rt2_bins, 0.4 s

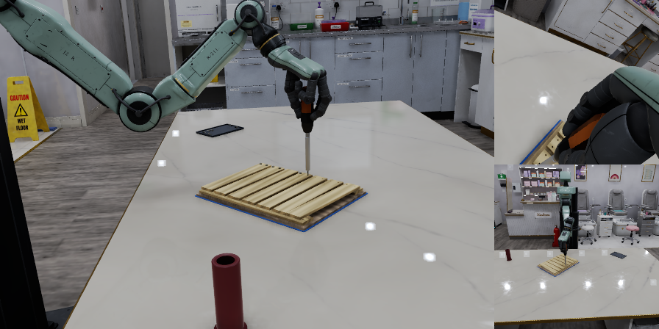R 741 164 184, 4 2 -100, 96 -27 3, 18, tips 20 36 148, 31 71 150, 9 76 149, -13 52 68. Base. Camera 870 -999 445, -23 92 -32, 97 22 -5

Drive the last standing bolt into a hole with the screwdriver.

0 127 129 129 128 128 128 248 128 128 128 128 128 128 128 128 128 128 128 128 128 128 128
